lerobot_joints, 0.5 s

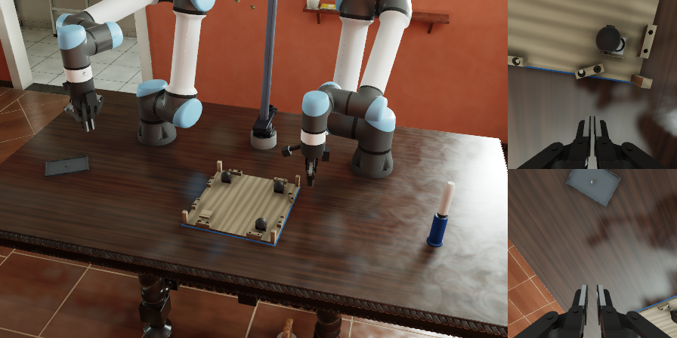R joints -23 -14 113 99 90 -83, 465 -449 276, 0 0 -100, -87 50 0, 11. L joints 10 -15 142 127 90 106, 332 235 96, -1 1 -100, -100 -9 1, 4. Camera 1724 401 1075, -80 -20 -56, -25 97 1
{"right_j1.pos": -23.2, "right_j2.pos": -14.2, "right_j3.pos": 112.8, "right_j4.pos": 98.7, "right_j5.pos": 90.1, "right_j6.pos": -83.3, "right_grip.pos": 13, "left_j1.pos": 10.4, "left_j2.pos": -14.9, "left_j3.pos": 142.1, "left_j4.pos": 126.8, "left_j5.pos": 90.3, "left_j6.pos": 105.7, "left_grip.pos": 4}

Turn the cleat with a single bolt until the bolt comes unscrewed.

{"right_j1.pos": -23.2, "right_j2.pos": -14.3, "right_j3.pos": 112.8, "right_j4.pos": 98.7, "right_j5.pos": 90.0, "right_j6.pos": -83.3, "right_grip.pos": 13, "left_j1.pos": 18.0, "left_j2.pos": -7.7, "left_j3.pos": 142.8, "left_j4.pos": 135.0, "left_j5.pos": 89.7, "left_j6.pos": 130.1, "left_grip.pos": 8}
